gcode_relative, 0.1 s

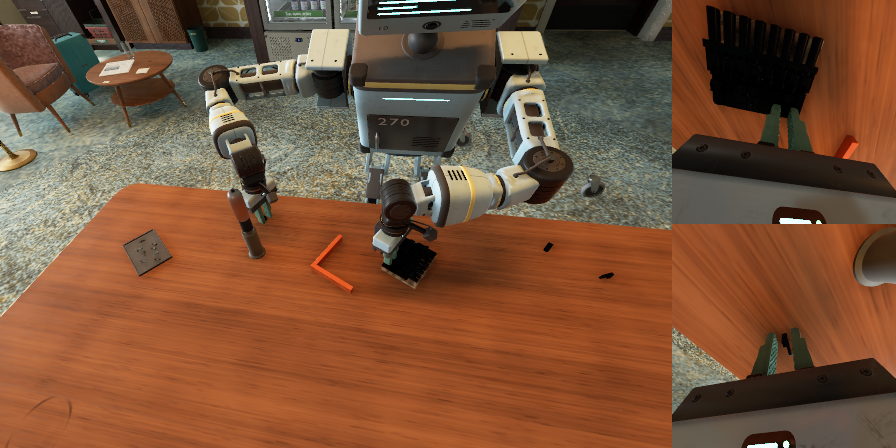R 377 -419 15, 0 1 -100, 93 -38 0, 20. L 495 -27 34, 0 0 -100, 88 -47 0, 12. Base. Camera 994 -50 717, -65 -15 -74, -17 98 -5

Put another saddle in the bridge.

T1 G91 G1 X0.0 Y0.0 Z0.0 A0.0 B0.0 C0.0 S16.2
T2 G91 G1 X0.0 Y0.0 Z0.0 A-0.1 B0.2 C0.2 S27.1
